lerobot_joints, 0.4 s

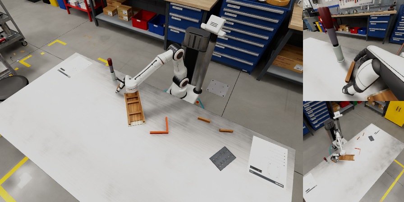R joints 26 11 104 -82 101 139, 415 -415 779, 14 -61 -78, -98 -22 0, 79, tips 22 -2 177, 21 135 178, 9 61 105, -14 57 94, -30 55 85. Torso joints 179. Base. Camera 1155 350 1847, -53 -32 -78, -52 86 0
{"j1.pos": 25.5, "j2.pos": 11.1, "j3.pos": 104.0, "j4.pos": -81.5, "j5.pos": 100.6, "j6.pos": 139.1, "grip.pos": 58, "thumb_x.pos": 21.7, "thumb_y.pos": -1.9, "thumb_z.pos": 176.6, "index_x.pos": 21.5, "index_y.pos": 134.7, "index_z.pos": 177.8, "middle_x.pos": 8.7, "middle_y.pos": 61.4, "middle_z.pos": 105.5, "ring_x.pos": -13.9, "ring_y.pos": 57.5, "ring_z.pos": 93.8, "little_x.pos": -30.0, "little_y.pos": 55.4, "little_z.pos": 84.6, "t1.pos": 178.8, "forward.pos": 0.0, "left.pos": 0.0, "turn_left.pos": 0.0}

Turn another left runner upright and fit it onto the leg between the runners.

{"j1.pos": 25.5, "j2.pos": 11.1, "j3.pos": 103.9, "j4.pos": -81.5, "j5.pos": 100.7, "j6.pos": 139.1, "grip.pos": 41, "thumb_x.pos": 21.2, "thumb_y.pos": 14.2, "thumb_z.pos": 176.6, "index_x.pos": 21.5, "index_y.pos": 115.8, "index_z.pos": 177.8, "middle_x.pos": 8.6, "middle_y.pos": 61.6, "middle_z.pos": 105.0, "ring_x.pos": -13.9, "ring_y.pos": 57.3, "ring_z.pos": 93.5, "little_x.pos": -29.9, "little_y.pos": 55.5, "little_z.pos": 84.0, "t1.pos": 178.8, "forward.pos": 0.0, "left.pos": 0.2, "turn_left.pos": 0.0}
